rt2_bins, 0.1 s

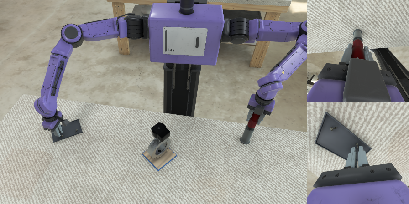R 455 -598 31, -1 -5 -100, 99 -15 -1, 10. L 384 334 163, -1 -2 -100, -34 -94 2, 35. Camera 1136 -5 1008, -69 -10 -72, -12 99 -3

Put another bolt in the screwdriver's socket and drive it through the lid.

0 128 128 126 128 128 128 227 128 128 128 128 128 128 255
